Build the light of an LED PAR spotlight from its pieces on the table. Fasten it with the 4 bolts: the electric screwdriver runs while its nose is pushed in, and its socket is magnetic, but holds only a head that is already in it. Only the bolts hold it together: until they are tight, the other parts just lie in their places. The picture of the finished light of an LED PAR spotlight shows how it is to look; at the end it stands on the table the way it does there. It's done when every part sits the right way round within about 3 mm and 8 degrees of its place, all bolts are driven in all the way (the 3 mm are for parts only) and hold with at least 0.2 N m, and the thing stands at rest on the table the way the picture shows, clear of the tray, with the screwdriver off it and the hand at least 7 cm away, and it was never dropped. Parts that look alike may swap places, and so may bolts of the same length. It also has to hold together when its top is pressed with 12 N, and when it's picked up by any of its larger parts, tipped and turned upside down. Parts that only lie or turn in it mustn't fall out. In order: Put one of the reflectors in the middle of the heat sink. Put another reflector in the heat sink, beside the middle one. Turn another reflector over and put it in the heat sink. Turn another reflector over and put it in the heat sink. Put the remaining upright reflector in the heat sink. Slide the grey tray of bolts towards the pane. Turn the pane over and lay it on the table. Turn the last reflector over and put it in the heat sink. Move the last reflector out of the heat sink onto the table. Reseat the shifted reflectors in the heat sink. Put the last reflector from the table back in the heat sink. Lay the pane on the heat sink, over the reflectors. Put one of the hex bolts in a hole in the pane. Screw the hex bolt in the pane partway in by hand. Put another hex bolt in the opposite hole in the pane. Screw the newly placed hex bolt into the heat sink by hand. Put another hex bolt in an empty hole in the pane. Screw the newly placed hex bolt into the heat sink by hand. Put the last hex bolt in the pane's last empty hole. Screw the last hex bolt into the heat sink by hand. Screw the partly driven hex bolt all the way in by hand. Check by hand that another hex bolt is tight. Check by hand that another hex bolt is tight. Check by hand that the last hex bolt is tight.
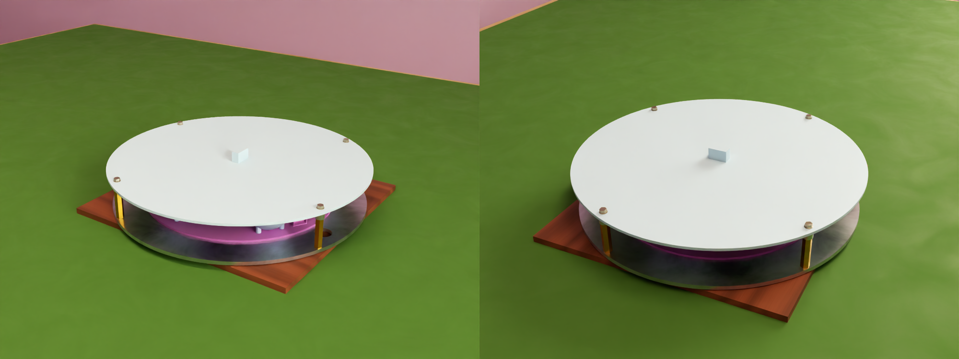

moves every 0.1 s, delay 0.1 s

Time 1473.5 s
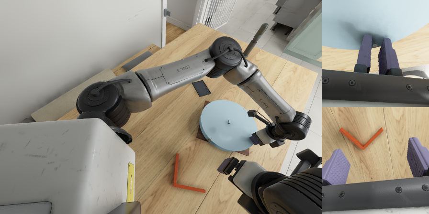C560 R550589246513598512570500428094e568563165 L608642287498600501590501543015e549568334

L500499500500451500500
L500500500500447500500
L500500500500447500500
L501500500500447500500e501495498
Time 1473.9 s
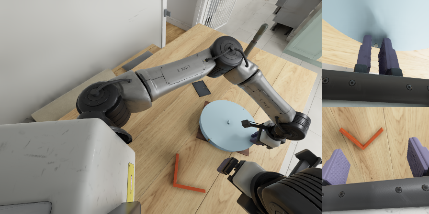C560 R550590246513598512570500428094e568564165 L608642287498600500539500592015e549567334

L500500500500448500500
L500499500500448500500
L499501500500448500500
L500499500500447500500
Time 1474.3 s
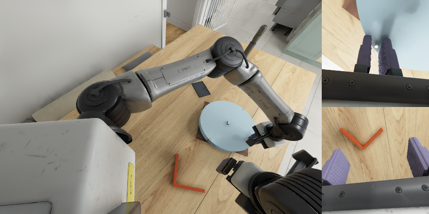C560 R550591246513598512570500428094e568564165 L608644286498600499466500594015e549567333

L501499500500447500500e501494497
L501500500500447500500
L500500500500448500500
L500499500500448500500
